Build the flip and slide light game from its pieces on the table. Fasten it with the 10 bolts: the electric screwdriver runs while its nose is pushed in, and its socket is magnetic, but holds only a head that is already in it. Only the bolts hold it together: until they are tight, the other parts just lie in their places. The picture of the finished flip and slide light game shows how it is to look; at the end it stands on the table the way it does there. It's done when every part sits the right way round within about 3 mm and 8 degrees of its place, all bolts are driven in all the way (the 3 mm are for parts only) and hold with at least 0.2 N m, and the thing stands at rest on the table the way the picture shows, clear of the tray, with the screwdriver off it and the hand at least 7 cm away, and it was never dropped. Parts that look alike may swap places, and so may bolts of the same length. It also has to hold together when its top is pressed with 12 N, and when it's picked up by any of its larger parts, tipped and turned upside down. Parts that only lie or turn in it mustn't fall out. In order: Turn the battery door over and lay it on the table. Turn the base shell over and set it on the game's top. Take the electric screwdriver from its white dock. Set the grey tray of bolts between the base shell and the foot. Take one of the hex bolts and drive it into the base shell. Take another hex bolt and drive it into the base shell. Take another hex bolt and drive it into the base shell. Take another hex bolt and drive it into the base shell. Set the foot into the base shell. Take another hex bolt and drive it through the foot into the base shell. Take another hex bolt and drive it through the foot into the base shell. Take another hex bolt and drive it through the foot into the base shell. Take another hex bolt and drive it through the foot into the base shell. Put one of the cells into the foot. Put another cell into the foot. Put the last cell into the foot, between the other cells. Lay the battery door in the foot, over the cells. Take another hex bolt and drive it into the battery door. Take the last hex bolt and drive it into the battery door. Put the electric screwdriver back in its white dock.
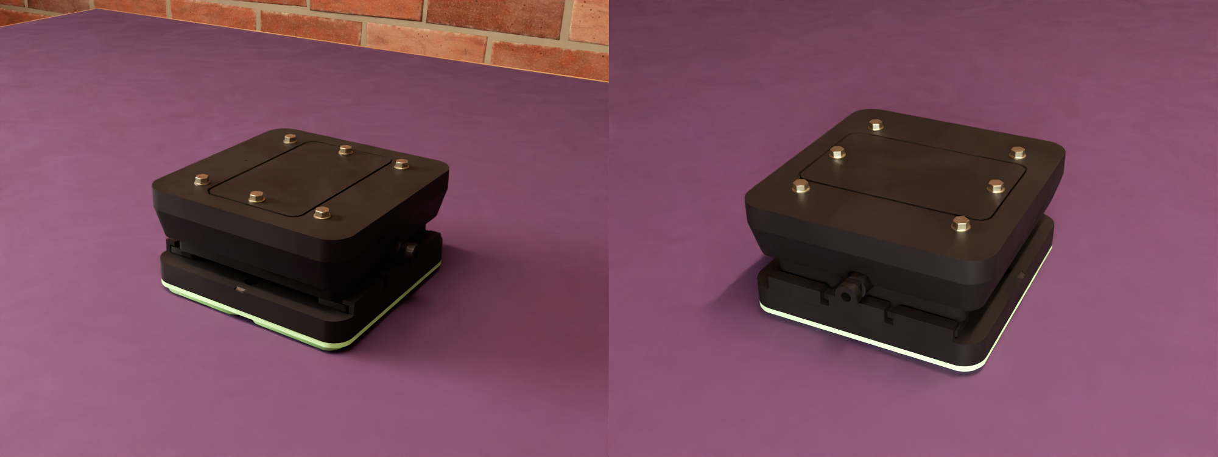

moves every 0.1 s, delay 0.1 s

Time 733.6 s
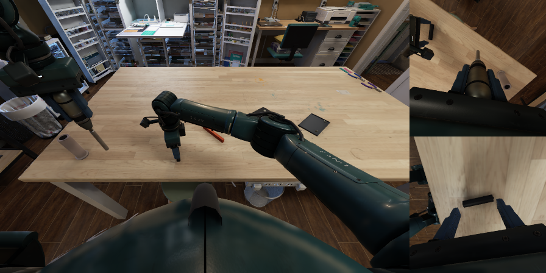C548 R473618341500600501481499598075e543564308 L423561322501600501406501467033e375529269 E500548

R500499500
hold
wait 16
R500501500
R501503500
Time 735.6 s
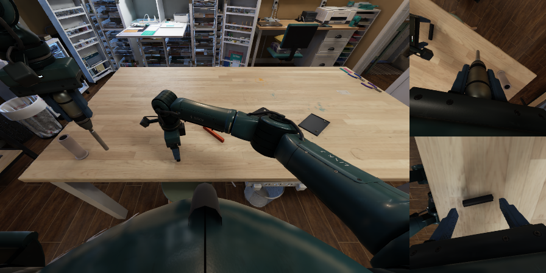C548 R473618341500600501481499598080e543563308 L423561322501600501406501467033e375529269 E500548

R500507500
R500510500
R499512499
R500512499
